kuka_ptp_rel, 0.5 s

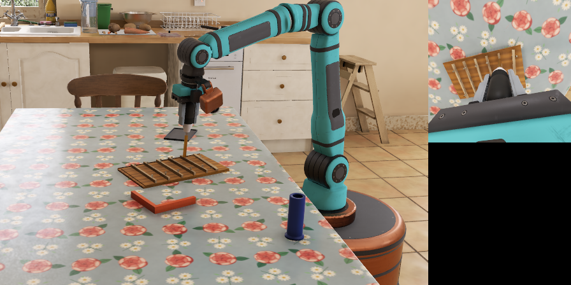R joints 8 4 101 -8 75 -88, 686 -112 909, -1 -13 -99, -99 14 -1, 36. Base. Camera 1828 1266 1395, -64 -70 -30, -74 67 3

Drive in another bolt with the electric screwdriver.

PTP_REL {A1 -6.04, A2 0.80, A3 0.91, A4 -11.48, A5 1.35, A6 9.18}
GRIP(26.3)
